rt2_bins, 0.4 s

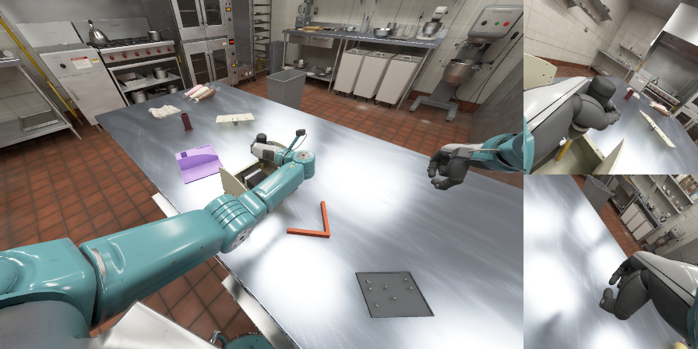R 610 -261 209, 0 0 -100, 100 0 0, 2, tips 18 34 107, 18 59 108, 7 43 74. L 696 243 152, 82 50 -27, 51 -86 -5, 0, tips 15 -44 122, 21 -48 125, 5 -41 121. Base. Head 21 45. Camera 176 30 529, 66 26 -70, 36 -93 0

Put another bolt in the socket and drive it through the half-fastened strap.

0 128 128 128 128 128 128 248 128 128 128 128 128 128 128 128 128 131 127 143 128 128 128 255 128 128 128 128 128 128 128 128 128 128 128 128 128 128
